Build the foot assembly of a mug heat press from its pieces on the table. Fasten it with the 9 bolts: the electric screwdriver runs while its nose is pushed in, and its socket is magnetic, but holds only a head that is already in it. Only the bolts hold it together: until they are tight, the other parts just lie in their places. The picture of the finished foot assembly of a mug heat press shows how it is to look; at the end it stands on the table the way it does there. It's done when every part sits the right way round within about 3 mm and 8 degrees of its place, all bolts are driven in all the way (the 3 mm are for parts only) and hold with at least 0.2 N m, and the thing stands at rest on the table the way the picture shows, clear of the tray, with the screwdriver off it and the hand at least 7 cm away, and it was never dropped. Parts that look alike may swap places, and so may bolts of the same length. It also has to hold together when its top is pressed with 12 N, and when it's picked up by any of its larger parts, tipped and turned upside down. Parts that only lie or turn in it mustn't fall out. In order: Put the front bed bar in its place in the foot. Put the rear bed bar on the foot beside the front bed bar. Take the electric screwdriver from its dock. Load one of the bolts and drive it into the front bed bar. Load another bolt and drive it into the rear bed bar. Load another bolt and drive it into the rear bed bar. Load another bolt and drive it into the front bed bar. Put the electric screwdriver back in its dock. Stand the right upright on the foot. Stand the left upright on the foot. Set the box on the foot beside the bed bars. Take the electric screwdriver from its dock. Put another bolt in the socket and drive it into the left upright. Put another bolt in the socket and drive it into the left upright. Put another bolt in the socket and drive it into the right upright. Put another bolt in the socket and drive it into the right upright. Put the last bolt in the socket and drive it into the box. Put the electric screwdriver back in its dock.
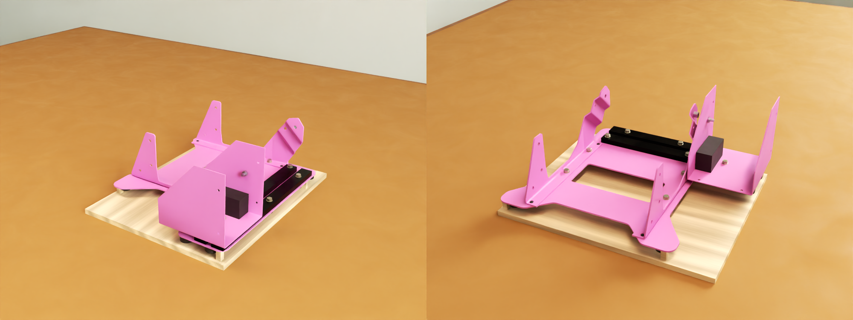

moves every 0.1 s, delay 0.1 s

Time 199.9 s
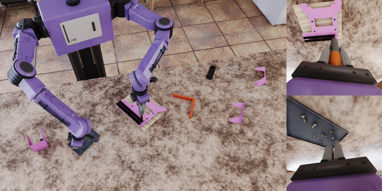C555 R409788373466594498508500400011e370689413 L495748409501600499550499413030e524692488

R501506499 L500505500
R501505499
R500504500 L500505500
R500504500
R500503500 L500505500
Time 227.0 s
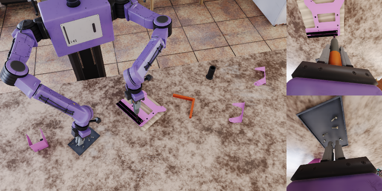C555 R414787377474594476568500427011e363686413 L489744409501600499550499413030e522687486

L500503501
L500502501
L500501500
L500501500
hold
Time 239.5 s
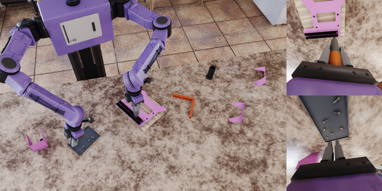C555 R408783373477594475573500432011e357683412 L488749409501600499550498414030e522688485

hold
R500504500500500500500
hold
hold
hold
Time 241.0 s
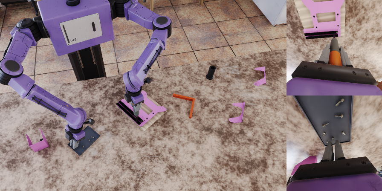C555 R408788374477594474573500432011e358686412 L488749409501600499550499414030e522688485

R501506500
R501505499
R500504499
R500504500
R500504500
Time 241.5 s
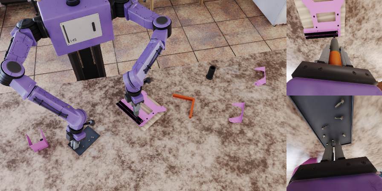C555 R408790374476594475573500431011e359687412 L488749409501600499550499414030e522688485

R501504500
R500501499
R501501500
hold
hold
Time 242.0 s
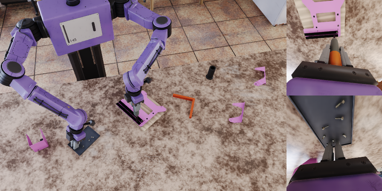C555 R408790374476594475573500431011e359687412 L488749409501600499550498414030e522688485

hold
hold
hold
hold
R500501499500500500489
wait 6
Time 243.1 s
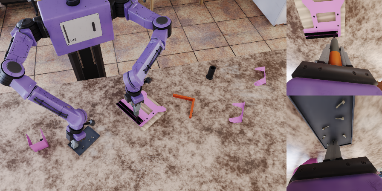C555 R408790374476594475573500431002e359687412 L488749409501600499550498414030e522688485

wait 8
L500504500500499501500
L500502500500497501500
L500501499500495501500
L500500499500494501500
L501500499
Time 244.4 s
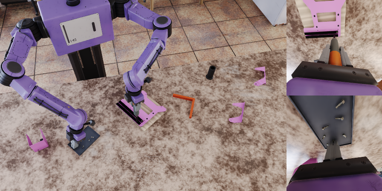C555 R408790374476594475573500431002e359687412 L488748409501600499554499416030e522688485

L501499500
L501498500
L500497500500499500500
L500496500
L500494500
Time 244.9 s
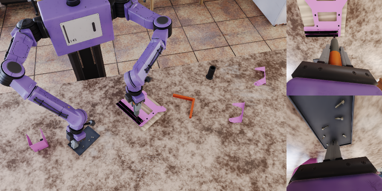C555 R408790374476594475573500431002e359687412 L489748409500600499556499417030e522688486

hold
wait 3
L499499500
hold
hold
hold
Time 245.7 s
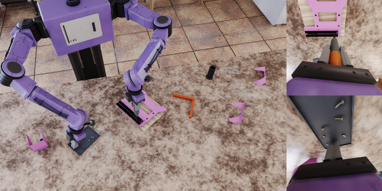C555 R408790374476594475573500431002e359687412 L489747409501600499556499417030e522687486

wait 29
R500496501 L499494500500501500500
R501487502501500500500 L498485500500503500500
R508480507504500496500 L493478501500509500500
R519478517510501490500 L486475504500518500500
R531484528517501484500 L479479506500528500500
R541493536523501478500 L474483505500535500500
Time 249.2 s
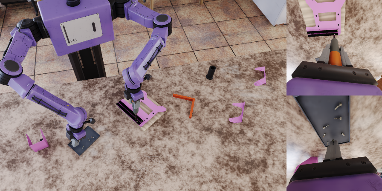C555 R411785376481596480573500431002e356685412 L486741409500600499546499411030e521683485

R545501539527500474500 L473488504500540500500
R546504538529501471500 L473491504500541500500
R543504537530501471500 L474492505500542500500
R542502536530501470500 L474493506500541500500
R542501535530501470500 L475493506500542500500
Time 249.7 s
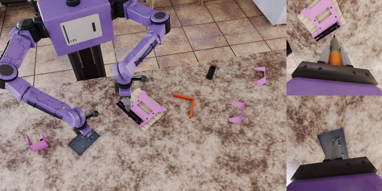C555 R428785391515597516572500430002e350696412 L476737411500600499493499400030e518679483

R542500535529501470500 L475494505500541500500
R542500533528501472500 L475493505500541500500
R541500532526501474500 L474493505500541500500
R539500529524502476500 L474494506500540500500
R535501528520502480500 L474496505500538501500
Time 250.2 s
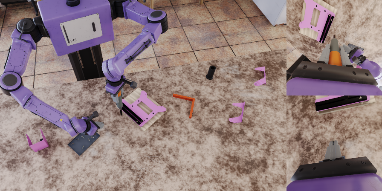C555 R443785403546575547571500430002e351709414 L467735413501600499445500416030e515677481

R530501525516501484500 L476500505500533501500
R525501521512501488500 L478506505500528501500
R519501515508500492500 L483512505500521500500
R511500509 L489517503
L495516501
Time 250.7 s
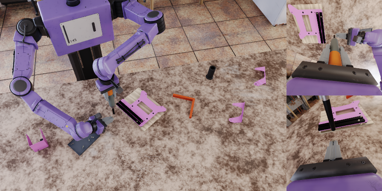C555 R456785413561551561570500429002e357721418 L457736415500600500413500450030e511676478

hold
hold
hold
hold
hold
L500499500500501500500
